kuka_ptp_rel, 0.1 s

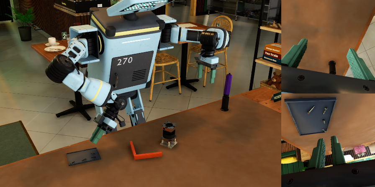R joints 110 44 -132 119 54 -97 -10, 386 -374 90, 13 -69 -71, 99 13 6, 13. L joints 103 51 -73 114 91 -103 -27, 438 237 287, 0 0 -100, -100 0 0, 80. Torso joints 465. Camera 1559 -826 870, -78 47 -40, 52 86 -1

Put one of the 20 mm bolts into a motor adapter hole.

R: PTP_REL {A1 -2.35, A2 0.21, A3 0.14, A4 -1.34, A5 -2.17, A6 0.04, A7 -1.11}
R: GRIP(14.7)
L: PTP_REL {A1 -0.09, A2 -0.05, A3 -0.07, A4 -0.05, A5 -0.06, A6 0.05, A7 -0.01}
